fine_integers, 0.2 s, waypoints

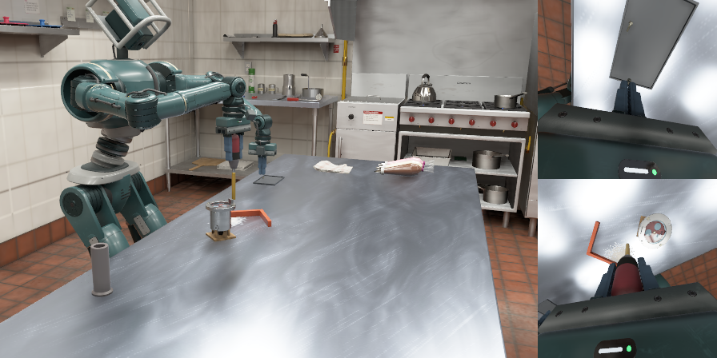R 483 -112 235, 2 -1 -100, -31 -95 0, 36. L 372 468 53, 0 -2 -100, 100 9 0, 2. Base. Camera 1095 -1598 553, -31 92 -24, 95 32 1
48252,-11194,23527,30949,-4935,262,3567,37179,46800,5329,21149,23063,-231,206,0,0,0

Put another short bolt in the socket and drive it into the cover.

48559,-11179,23566,30931,-5048,276,0,37988,42748,6401,23324,19370,-1474,341,1,-2,0
